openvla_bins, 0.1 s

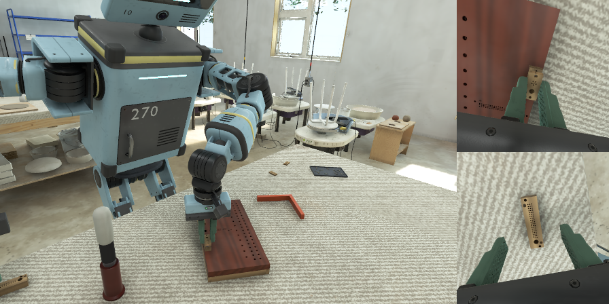R -507 247 602, -3 93 36, -63 -30 72, 70. L -56 225 736, -4 93 37, -98 5 -21, 16. Base. Camera 1303, 4 -93 -37

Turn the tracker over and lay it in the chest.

128 128 128 128 128 128 163 128 130 129 128 128 128 0 128 128 128
